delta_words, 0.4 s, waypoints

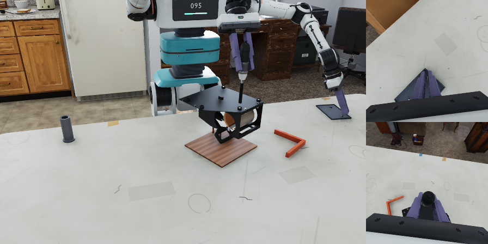R 195 315 966, 13 84 -52, -97 0 -24, 30. L 731 624 1286, 40 88 -25, -52 0 -85, 11. Base. Camera 659, 0 47 88, 100 0 0

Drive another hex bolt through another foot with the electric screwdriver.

R up 1 close 29 L right 2 down 16 away 3
